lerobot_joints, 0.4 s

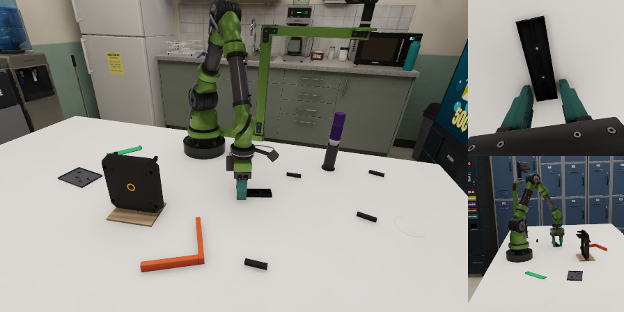R joints -50 25 -11 126 0 35 97, 252 217 13, 0 1 -100, 96 28 0, 42. Camera 877 353 468, -86 -22 -47, -26 96 3
{"j1.pos": -49.7, "j2.pos": 24.9, "j3.pos": -10.6, "j4.pos": 125.8, "j5.pos": 0.5, "j6.pos": 34.8, "j7.pos": 96.9, "grip.pos": 44}

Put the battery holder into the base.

{"j1.pos": -52.7, "j2.pos": 21.7, "j3.pos": -11.6, "j4.pos": 124.3, "j5.pos": -2.5, "j6.pos": 40.3, "j7.pos": 98.8, "grip.pos": 53}
